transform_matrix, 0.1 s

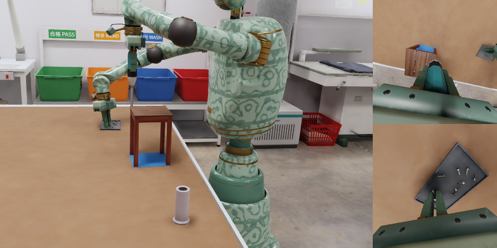R 576 -278 17, -12 11 -99, -69 -72 0, 7. L 491 97 352, 0 0 -100, 2 -100 0, 34. Base. Camera 620 1620 588, -21 -94 -28, -98 21 5
right matrix: 0.712 -0.691 -0.124 0.576 -0.682 -0.723 0.114 -0.278 -0.169 0.003 -0.986 0.017; gripper: 0.007
left matrix: 1.000 0.020 0.000 0.491 0.020 -1.000 -0.005 0.097 0.000 0.005 -1.000 0.352; gripper: 0.034
base: 0.000 0.000 0.000

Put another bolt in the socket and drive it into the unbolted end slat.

right matrix: 0.712 -0.691 -0.124 0.577 -0.682 -0.723 0.114 -0.278 -0.169 0.004 -0.986 0.015; gripper: 0.000
left matrix: 1.000 0.020 -0.006 0.491 0.020 -1.000 -0.001 0.097 -0.007 0.001 -1.000 0.348; gripper: 0.000
